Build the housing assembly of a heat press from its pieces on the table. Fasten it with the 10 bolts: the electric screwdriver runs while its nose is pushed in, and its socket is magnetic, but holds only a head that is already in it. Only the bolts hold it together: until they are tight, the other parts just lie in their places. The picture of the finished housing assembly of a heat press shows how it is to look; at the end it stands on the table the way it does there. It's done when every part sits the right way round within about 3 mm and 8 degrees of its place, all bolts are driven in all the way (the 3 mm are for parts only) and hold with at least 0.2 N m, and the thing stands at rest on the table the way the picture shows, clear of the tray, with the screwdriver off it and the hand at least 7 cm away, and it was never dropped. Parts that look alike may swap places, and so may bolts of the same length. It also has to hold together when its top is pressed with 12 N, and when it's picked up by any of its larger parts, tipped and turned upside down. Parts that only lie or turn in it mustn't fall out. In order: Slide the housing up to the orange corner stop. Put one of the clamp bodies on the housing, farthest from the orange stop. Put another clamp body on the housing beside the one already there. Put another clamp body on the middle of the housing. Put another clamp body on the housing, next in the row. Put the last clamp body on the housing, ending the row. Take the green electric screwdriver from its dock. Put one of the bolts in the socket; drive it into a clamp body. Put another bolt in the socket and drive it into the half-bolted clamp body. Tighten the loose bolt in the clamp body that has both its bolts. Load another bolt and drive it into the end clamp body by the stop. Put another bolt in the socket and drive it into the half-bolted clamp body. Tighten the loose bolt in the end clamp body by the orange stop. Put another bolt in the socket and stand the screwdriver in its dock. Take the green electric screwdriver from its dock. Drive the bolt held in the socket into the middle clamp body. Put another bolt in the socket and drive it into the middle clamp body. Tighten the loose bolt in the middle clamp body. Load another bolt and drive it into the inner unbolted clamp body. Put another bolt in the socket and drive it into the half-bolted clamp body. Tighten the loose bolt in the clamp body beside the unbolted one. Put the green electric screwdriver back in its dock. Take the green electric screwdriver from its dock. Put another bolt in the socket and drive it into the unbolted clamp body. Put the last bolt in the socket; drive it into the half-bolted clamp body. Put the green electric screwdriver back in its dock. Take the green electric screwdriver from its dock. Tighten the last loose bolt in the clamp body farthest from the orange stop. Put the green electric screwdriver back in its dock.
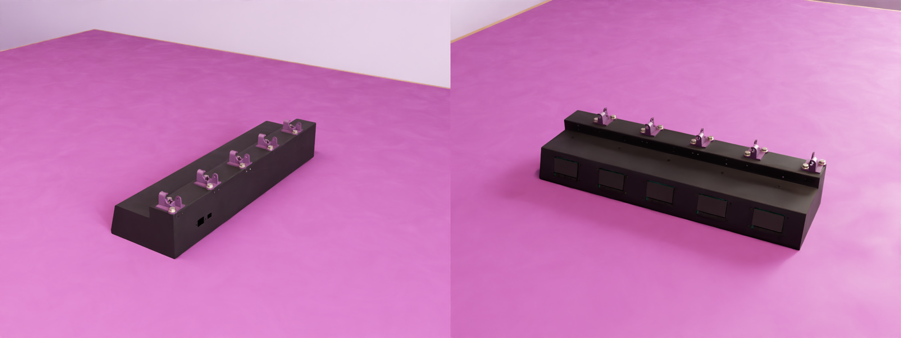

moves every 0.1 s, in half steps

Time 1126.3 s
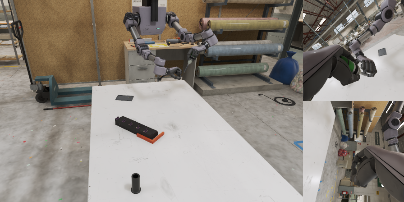C527 R566655654584551482534476591000t515541608i521550609m505543570r489541562l473538556e485610707 L582617662464592487585538536028t514475624i522433625m505432625r488457556l472460551e583588744

Li500516495m499516493
Li500516495m499516493
Li500516495m499516493
Li500516495m499516493
Li500516495m499516493
Li500516495m499516493
Li500516495m499516493
Li500516495m499516493
Li500516495m499516493
Li500516495m499516493
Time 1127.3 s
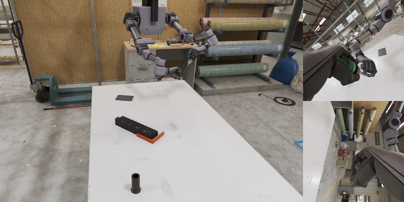C527 R566655654584551482534476591000t515541608i521550609m505543570r489541562l473538556e485610707 L582617662464592487585538536028t514475624i522433625m505432625r488457556l472460551e583588744

Li500516495m499516493
Li500516495m499516493
Li500516495m499516493
Li500516495m499516493
Li500516495m499516493
Li500516495m499516493
Li500516495m499516493
Li500516495m499516493
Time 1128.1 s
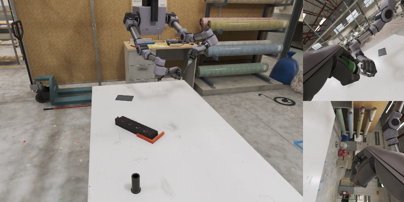C527 R566655654584551482534476591000t515541608i521550609m505543570r489541562l473538556e485610707 L582617662464592487585538536028t514475624i522433625m505432625r488457556l472460551e583588744

Li500516495m499516493
Li500516495m499516493
Li500516495m499516493
Li500516495m499516493
Li500516495m499516493
Li500516495m499516493
Li500516495m499516493
Li500516495m499516493
Li500516495m499516493
Li500516495m499516493
Li500516495m499516493
Li500516495m499516493
Li500516495m499516493
Li500516495m499516493
Li500516495m499516493
Li500516495m499516493
Li500516495m499516493
Li500516495m499516493
Li500516495m499516493
Li500516495m499516493
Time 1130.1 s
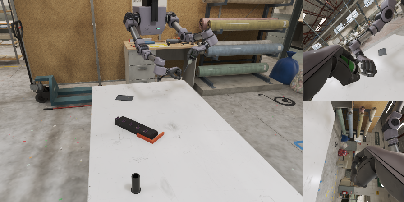C527 R566655654584551482534476591000t515541608i521550609m505543570r489541562l473538556e485610707 L582617662464592487585538536028t514475624i522433625m505432625r488457556l472460551e583588744

Li500516495m499516493
Li500516495m499516493
Li500516495m499516493
Li500516495m499516493
Li500516495m499516493
Li500516495m499516493
Li500516495m499516493
Li500516495m499516493
Li500516495m499516493
Li500516495m499516493
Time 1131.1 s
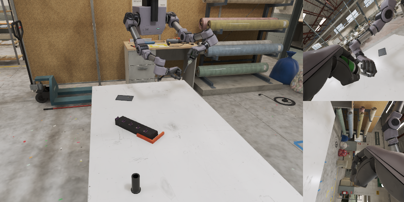C527 R566655654584551482534476591000t515541608i521550609m505543570r489541562l473538556e485610707 L582617662464592487585538536028t514475624i522433625m505432625r488457556l472460551e583588744

Li500516495m499516493
Li500516495m499516493
Li500516495m499516493
Li500516495m499516493
Li500516495m499516493
Li500516495m499516493
Li500516495m499516493
Li500516495m499516493
Li500516495m499516493
Li500516495m499516493
Li500516495m499516493
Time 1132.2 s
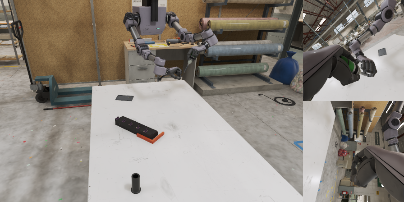C527 R566655654584551482534476591000t515541608i521550609m505543570r489541562l473538556e485610707 L582617662464592487585538536028t514475624i522433625m505432625r488457556l472460551e583588744

Li500516495m499516493
Li500516495m499516493
R496500499501502501500 L506502503i500516495m499516493
R490502499504506504500 L512506505501496499500i500516495m499516493
R480506498509512508500 L520514510506490497500i500516495m499516493
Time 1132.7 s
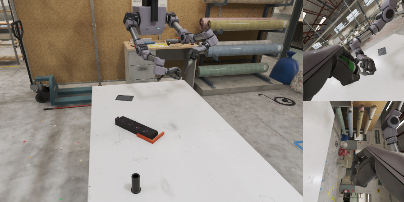C527 R565655654582553480537475589000t515541608i521550609m505543570r489541562l473538556e484612709 L584618663465593487585537538028t514475624i522433625m505432625r488457556l472460551e584589744

R470512497512516514500 L528520514507486495500i500516495m499516493
R463514496515520516500 L533526517507482493500i500516495m499516493
R460512494518522516500 L538528518508480491500i500516495m499516493
R459514492519524517500 L539530519510480492500i500516495m499516493
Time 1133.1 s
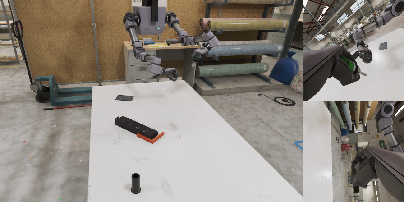C527 R556659653572565476553470579000t515541608i521550609m505543570r489541562l473538556e478620714 L592624667472595488581530551028t514475624i522433625m505432625r488457556l472460551e585596748

R460514494516524518500 L539528519508480494500i500516495m499516493
R460514494516524518500 L542528519508478491500i500516495m499516493
R460514494518524519500 L541526521508478491500i500516495m499516493
R461514492518524519500 L539524516508480491500i500516495m499516493
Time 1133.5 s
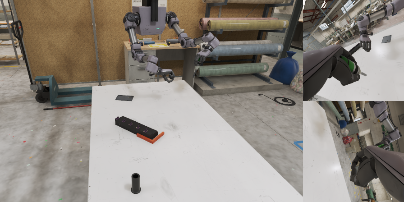C527 R547662651557578474571470564000t515541608i521550609m505543570r489541562l473538556e473625719 L601631671479597490573522565028t514475624i522433625m505432625r488457556l472460551e586603754

R461512492516524518500 L540528515510480492500i500516495m499516493
R459514492518524519500 L539532519510480492500i500516495m499516493
R459516492518524519500 L538532524507480493500i500516495m499516493
R460518491518524519500 L542530522508480491500i500516495m499516493
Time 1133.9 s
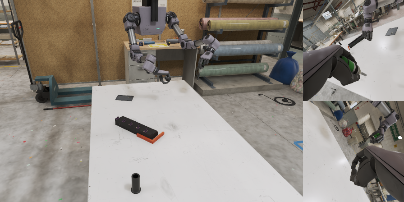C527 R537666650541588476585473545000t515541608i521550609m505543570r489541562l473538556e470628722 L609638676486599494563514577028t514475624i522433625m505432625r488457556l472460551e587607758

R461518492516524518500 L542530519508480491500i500516495m499516493
R461518489518524519500 L540528515508480491500i500516495m499516493
R460518488518524519500 L541528518508480491500i500516495m499516493
R461514486518524519500 L544528520510478492500i500516495m499516493
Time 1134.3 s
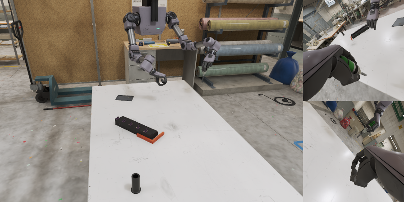C527 R528670648524595483595480526000t515541608i521550609m505543570r489541562l473538556e467628722 L619645680492600499551505586028t514475624i522433625m505432625r488457556l472460551e589610761

R461514489518522519500 L544530520508478494500i500516495m499516493
R461516489518522519500 L542532519508480491500i500516495m499516493
R461518489516524518500 L540530515508480491500i500516495m499516493
R463516491516522518500 L539528514507480493500i500516495m499516493
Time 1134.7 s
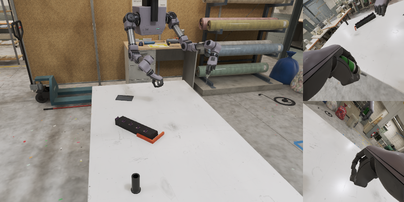C527 R518674646509599493599491507000t515541608i521550609m505543570r489541562l473538556e466628721 L628652684497600504536497593028t514475624i522433625m505432625r488457556l472460551e590612764

R466514490515520516500 L535526515507482493500i500516495m499516493
R475510491511516512500 L526516513505488494500i500516495m499516493
R484506494506510508500 L517508508504492496500i500516495m499516493
R493504496504504504500 L510502504i500516495m499516493
